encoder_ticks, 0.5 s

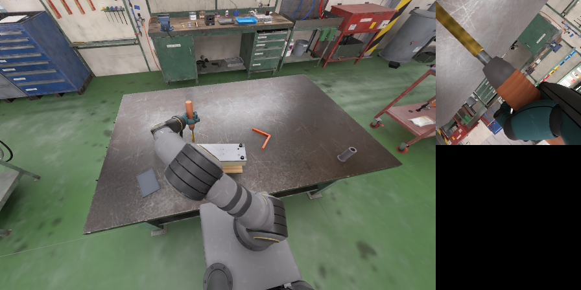R joints -70 38 -40 96 -65 58 27, 528 119 1077, 19 -97 -17, 95 23 -20, 0, tips 29 55 86, 17 30 59, 5 29 58. Torso joints 580. Base. Camera 12 145 1543, 58 -12 -81, -20 -98 0
1247,2480,1593,3144,1313,2706,2359,0,29,55,86,17,30,59,5,29,58,580,0,0,2048

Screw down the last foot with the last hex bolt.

1260,2486,1600,3140,1324,2693,2357,0,29,55,85,18,38,47,5,39,46,581,0,0,2048
